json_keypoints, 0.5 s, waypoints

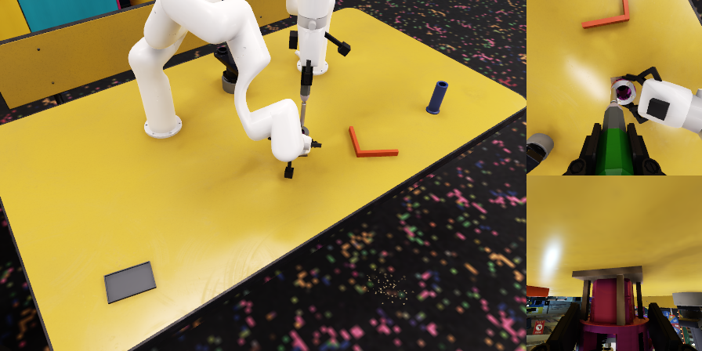R 417 -37 812, -53 59 -60, -74 -67 0, 71. L 395 1 1027, 1 -1 -100, 76 -65 1, 28. Camera 1148 -681 1674, -56 40 -73, 57 82 1
{"right": {"points": [481.2, -107.8, 884.1, 451.1, -6.2, 811.6, 383.3, -67.7, 811.4]}, "left": {"points": [394.4, 1.7, 1147.0, 413.6, -14.7, 1027.2, 377.2, 16.8, 1026.8]}}

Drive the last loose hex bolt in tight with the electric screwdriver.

{"right": {"points": [480.5, -107.5, 882.7, 447.0, -9.2, 810.1, 386.2, -63.9, 810.0]}, "left": {"points": [394.5, 1.5, 1141.0, 403.0, -5.4, 1021.1, 387.7, 7.5, 1020.9]}}
